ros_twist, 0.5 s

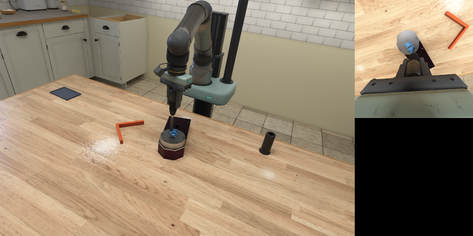R 654 134 210, 0 0 -100, -17 -99 0, 30. Base. Camera 1331 471 617, -77 -36 -53, -47 88 8

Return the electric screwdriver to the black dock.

twist: {linear: {x: -0.040, y: 0.074, z: 0.046}, angular: {x: 0.00, y: 0.00, z: 0.00}}
gripper: {position: 0.001}
cmd_vel: {linear: {x: 0.000, y: 0.000}, angular: {z: 0.000}}
